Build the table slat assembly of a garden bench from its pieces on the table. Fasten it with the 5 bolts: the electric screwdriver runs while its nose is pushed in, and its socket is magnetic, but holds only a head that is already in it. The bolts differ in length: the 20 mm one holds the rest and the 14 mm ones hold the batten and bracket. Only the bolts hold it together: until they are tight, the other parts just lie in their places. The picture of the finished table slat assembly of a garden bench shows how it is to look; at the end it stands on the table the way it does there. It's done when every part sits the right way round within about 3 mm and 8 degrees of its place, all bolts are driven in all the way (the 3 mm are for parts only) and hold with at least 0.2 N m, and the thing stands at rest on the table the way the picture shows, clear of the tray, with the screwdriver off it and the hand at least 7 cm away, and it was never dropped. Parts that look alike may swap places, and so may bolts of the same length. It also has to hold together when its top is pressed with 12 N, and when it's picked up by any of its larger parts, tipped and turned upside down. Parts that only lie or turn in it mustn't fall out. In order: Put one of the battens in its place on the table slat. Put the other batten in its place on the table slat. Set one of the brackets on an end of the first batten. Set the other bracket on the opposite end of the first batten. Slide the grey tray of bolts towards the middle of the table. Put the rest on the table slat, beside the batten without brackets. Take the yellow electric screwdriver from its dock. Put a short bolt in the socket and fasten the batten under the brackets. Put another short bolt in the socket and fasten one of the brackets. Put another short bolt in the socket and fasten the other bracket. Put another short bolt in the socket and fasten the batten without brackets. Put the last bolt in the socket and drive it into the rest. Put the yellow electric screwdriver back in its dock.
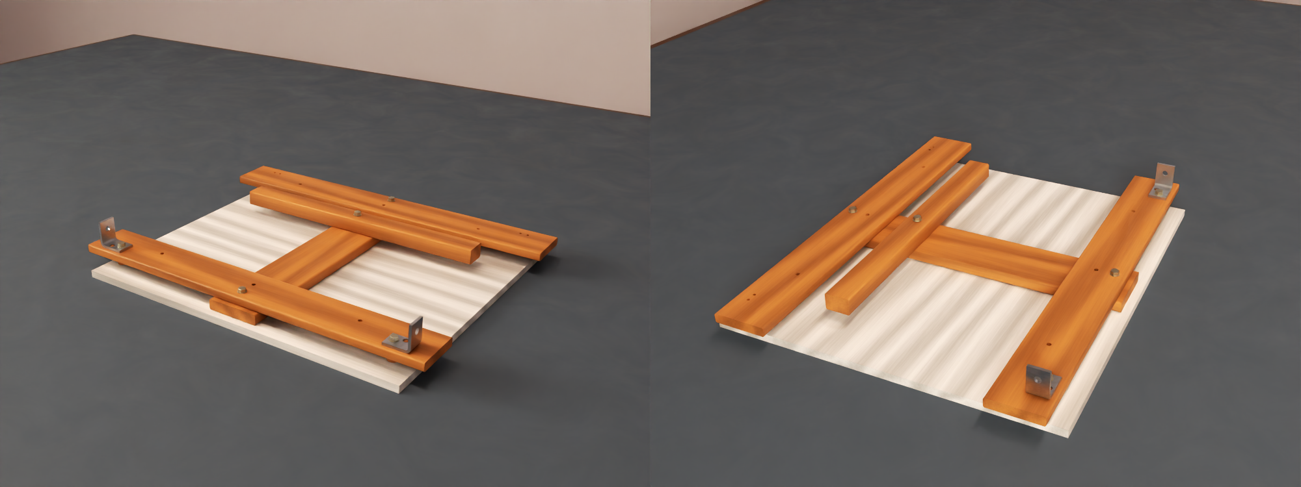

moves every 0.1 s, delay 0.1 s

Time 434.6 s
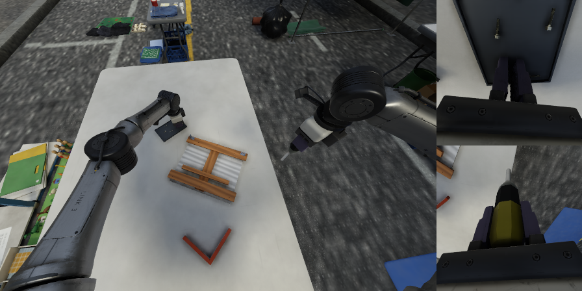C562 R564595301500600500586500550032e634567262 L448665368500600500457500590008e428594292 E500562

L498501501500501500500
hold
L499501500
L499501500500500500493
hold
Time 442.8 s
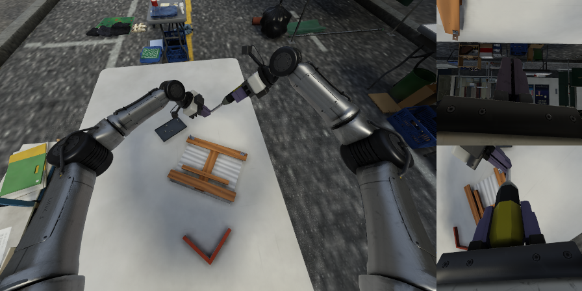C562 R519598353435576508548533582032e599584288 L490629357565576506501490600002e411590289 E500562

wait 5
L501499500
hold
L502497500
L503496500
L504495500
L505495500
hold
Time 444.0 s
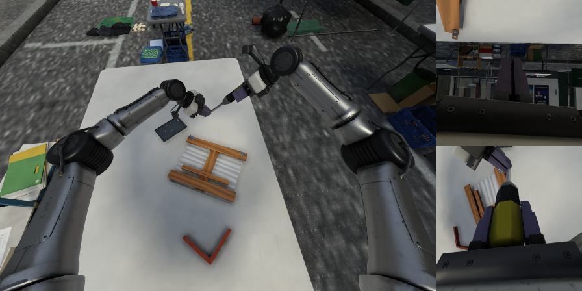C562 R519598353435576508548533582032e599584288 L491628357564576507501491600002e412590289 E500562

L503496500
hold
hold
L503497500
hold
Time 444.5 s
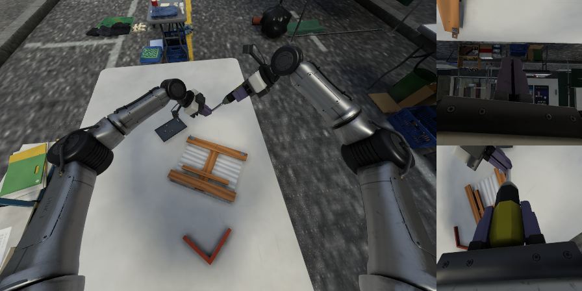C562 R519598353434575508547533582031e599584288 L491628357564576506501491600002e412589289 E500562

hold
hold
hold
hold
hold
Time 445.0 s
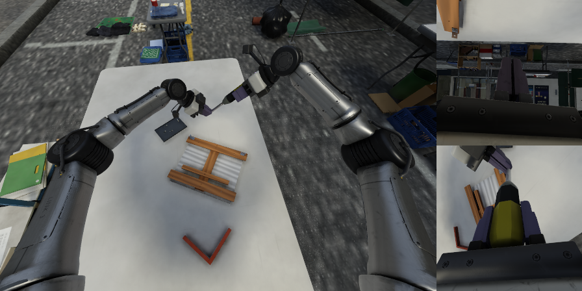C562 R519598353435575508547533582032e599584288 L492628357564576507501491600001e412589289 E500562

hold
L502497500
hold
hold
hold
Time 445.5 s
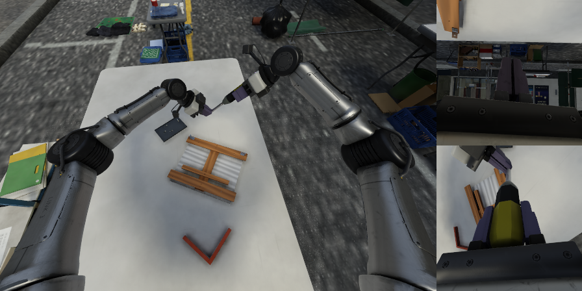C562 R519598353435575508547533582032e599584288 L492628357564576506501491600001e412589289 E500562

hold
hold
hold
hold
hold
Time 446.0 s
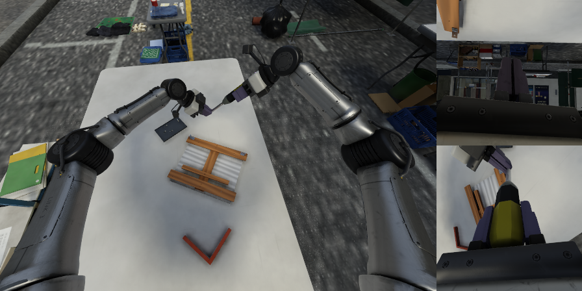C562 R519598353435575508547533582032e599584288 L492628357564576507501491600001e412589289 E500562

hold
L503498500500500499514
L503498500500500499512
hold
hold
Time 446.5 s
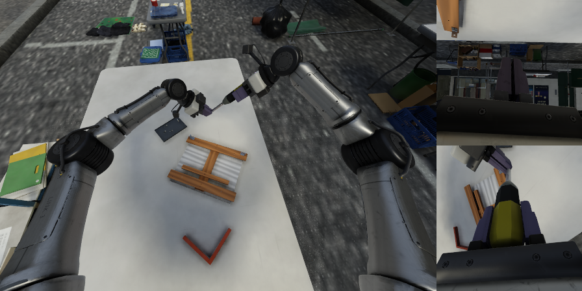C562 R519598353435576508548533582032e599584288 L492628357564576507501491600005e412589289 E500562

hold
hold
hold
hold
hold
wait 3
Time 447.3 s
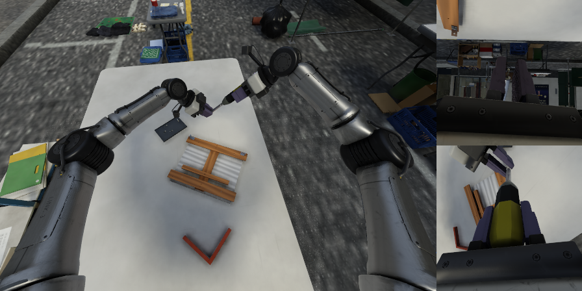C562 R519598353435576508548533582032e599584288 L493627357565576506501491600013e412589289 E500562

hold
hold
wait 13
R501498500 L498499500
R502496500 L495498500
R502496499500499499500 L489495500
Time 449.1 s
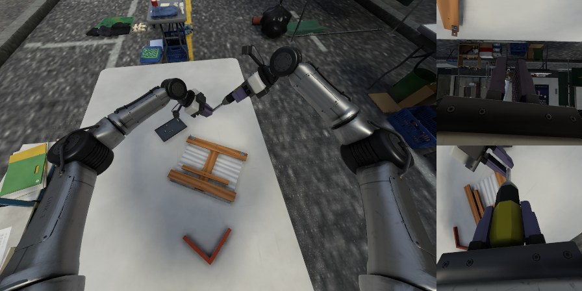C562 R519598352435576508548533582032e599584288 L492627357565576506501491600013e412589289 E500562

R500497496501498496500 L482494500499500501500
R495502491502496490500e498488503 L475495500498499504500
R490507485503493485500 L470499499497498507503
R485513481503490481500 L467507499495496511500
R481517478503488478500 L465514500492494516500e495485500
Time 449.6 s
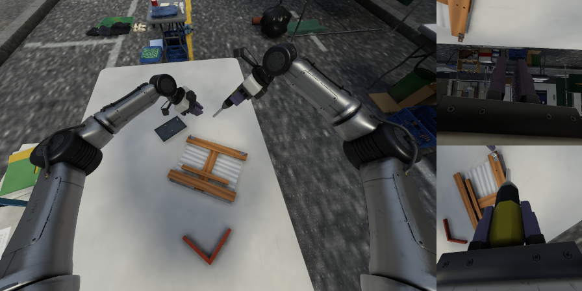C562 R516600347451587505545520587032e596578290 L479626356557582505499495600013e405586287 E500562

R478520477503486476500 L464520500491492520500
R478520477502485476500 L464522500491491523494
R479520478501486477500 L464526500491491524500
R482520480500488480500 L465524499491491524493
R486519486500491485500 L464524499492490524500
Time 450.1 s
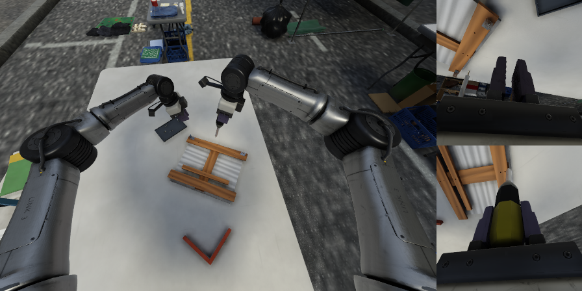C562 R505612335490600501526502596032e580574295 L460638356522598496482508598008e407581289 E500562

R491517491499494490500 L464523499494490525500
R495513495499497495500 L465523500495490525500
R499509498 L466523500496490524500e518501506
R500505500 L469521500496491522500
L472518500497492520500
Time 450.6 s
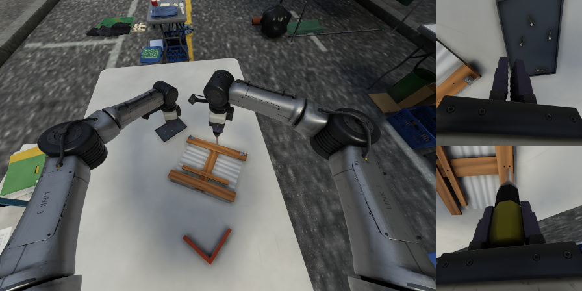C562 R502619332500600499521501598032e575576296 L443650356484598487463506593008e413583291 E500562

L478514500498494515500
L485509500499497510500
L492504500500499506500
hold
hold
